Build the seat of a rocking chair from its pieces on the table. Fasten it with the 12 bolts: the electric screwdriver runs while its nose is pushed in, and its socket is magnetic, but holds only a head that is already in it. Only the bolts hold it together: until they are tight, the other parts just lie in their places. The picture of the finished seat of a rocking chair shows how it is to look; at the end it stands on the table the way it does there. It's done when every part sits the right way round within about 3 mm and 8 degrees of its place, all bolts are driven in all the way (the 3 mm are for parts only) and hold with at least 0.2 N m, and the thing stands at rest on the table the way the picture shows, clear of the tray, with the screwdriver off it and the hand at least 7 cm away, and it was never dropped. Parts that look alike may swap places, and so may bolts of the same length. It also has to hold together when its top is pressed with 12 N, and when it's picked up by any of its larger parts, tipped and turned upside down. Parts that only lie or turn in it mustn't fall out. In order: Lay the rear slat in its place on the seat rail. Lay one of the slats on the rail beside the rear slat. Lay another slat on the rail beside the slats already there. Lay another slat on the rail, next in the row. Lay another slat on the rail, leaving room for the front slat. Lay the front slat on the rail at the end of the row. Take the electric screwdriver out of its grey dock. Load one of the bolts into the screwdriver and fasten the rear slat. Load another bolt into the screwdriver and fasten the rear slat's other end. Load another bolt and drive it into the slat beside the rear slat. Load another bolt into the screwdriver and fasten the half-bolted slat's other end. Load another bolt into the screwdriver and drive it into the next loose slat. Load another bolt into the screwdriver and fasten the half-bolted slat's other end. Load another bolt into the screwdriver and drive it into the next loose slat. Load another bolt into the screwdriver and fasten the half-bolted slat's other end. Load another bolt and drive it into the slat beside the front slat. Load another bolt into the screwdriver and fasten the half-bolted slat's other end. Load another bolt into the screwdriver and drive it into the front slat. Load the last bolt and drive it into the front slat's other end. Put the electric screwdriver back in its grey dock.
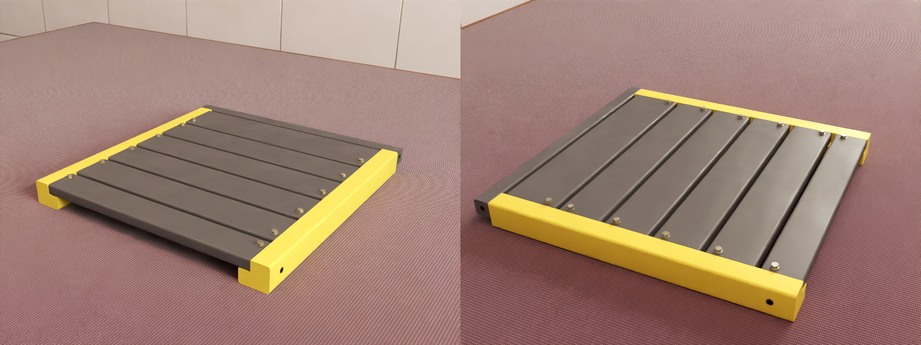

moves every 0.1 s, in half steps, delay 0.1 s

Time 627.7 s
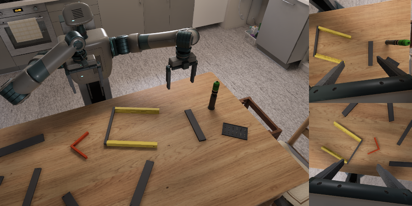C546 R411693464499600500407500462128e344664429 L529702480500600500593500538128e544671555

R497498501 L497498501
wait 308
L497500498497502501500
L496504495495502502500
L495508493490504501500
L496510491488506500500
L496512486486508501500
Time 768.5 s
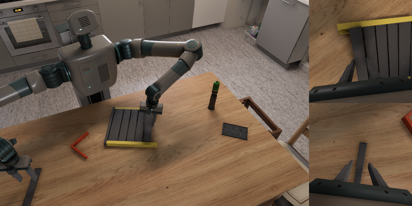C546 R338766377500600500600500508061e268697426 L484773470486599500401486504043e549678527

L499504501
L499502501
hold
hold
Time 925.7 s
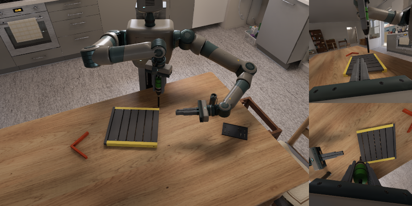C546 R504709476500600501407499537037e425657489 L524741466401511502502500600002e636720535

R603456452
R591466455
R561482470 L498498502
R530498485
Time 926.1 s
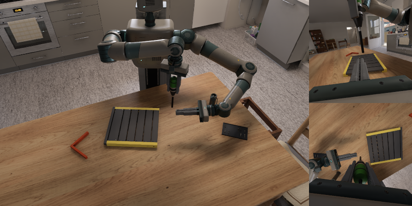C546 R522703468500600501407499537037e444654491 L524742466401511502502500600002e636720535

R505508494
R496510500
hold
hold
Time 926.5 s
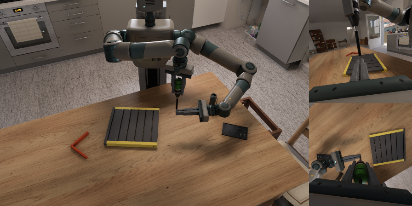C546 R524704466500600500407500536037e445655491 L524741466401511502502500600002e636720535

hold
hold
hold
hold
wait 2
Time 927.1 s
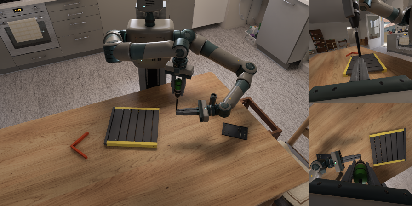C546 R525705466500600500407500537037e445655491 L524742466401511502502500600002e636720535

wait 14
L500496504
L501496506
L501494506
L501494506
hold
L500494502
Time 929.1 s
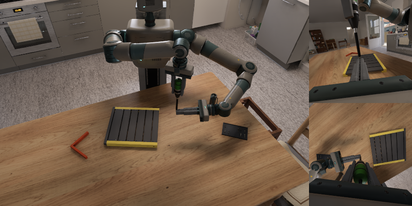C546 R525705466500600500407500537037e445655491 L524741467401511502502500600002e637720536

L500494502
L498492502
L498490502
L498486504
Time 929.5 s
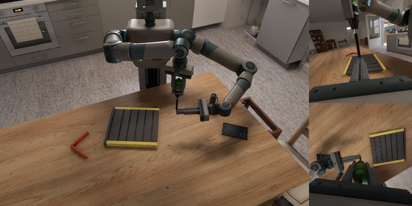C546 R525705466500600500407500537037e445655491 L524740467401511502502500600002e637720536

L498482504
L498480504
L498480502
L498482502
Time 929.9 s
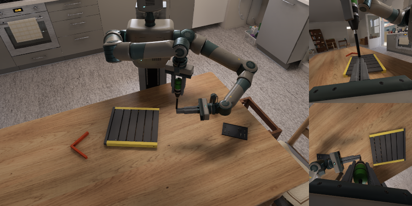C546 R525704466500600501407500536037e445655491 L524739467401512502502500600001e637719536

hold
L498488502
hold
hold
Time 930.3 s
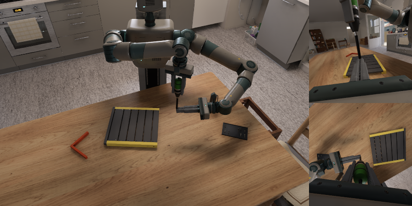C546 R525704466501600501407500536037e445655491 L524737467401512502502500600001e637718536

L498496502
L498502502
L498504502
L500504504
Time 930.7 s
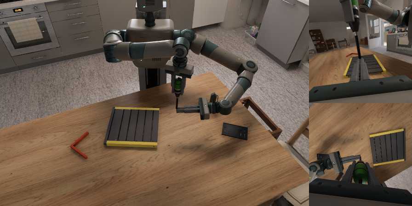C546 R525704466500600500407500536037e445655491 L524738467401511502502500600002e637719536

L500502504
hold
hold
hold
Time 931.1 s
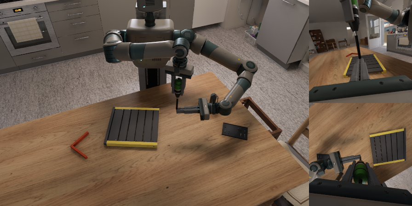C546 R525704466501600501407500536037e445655491 L524739467401511502502500600002e637719536

hold
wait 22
L498498502498500500515
L498498502498500500508
hold
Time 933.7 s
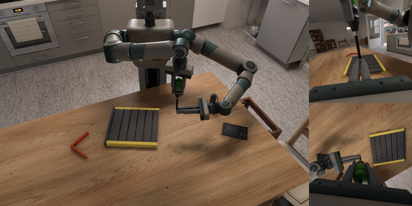C546 R525705466500600500407500537037e445655491 L524739467401511502502500600017e637719536

hold
L510500503502500498500
L534504501504498496500
R486498501 L561512496512494485500
